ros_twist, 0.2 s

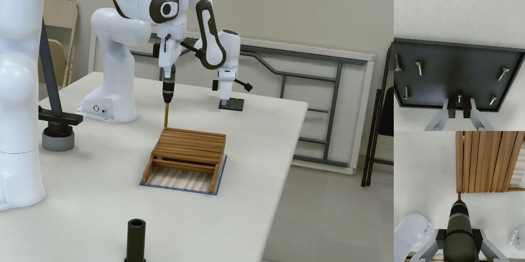R 315 121 261, 0 0 -100, 11 -99 0, 37. L 390 691 16, 0 0 -100, 21 -98 0, 10. Camera 830 -1692 751, -21 92 -34, 97 25 8

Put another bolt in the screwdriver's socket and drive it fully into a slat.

right_twist: {linear: {x: 0.000, y: 0.000, z: 0.000}, angular: {x: 0.00, y: 0.00, z: 0.00}}
right_gripper: {position: 0.001}
left_twist: {linear: {x: 0.000, y: 0.000, z: 0.000}, angular: {x: 0.00, y: 0.00, z: 0.00}}
left_gripper: {position: 0.000}
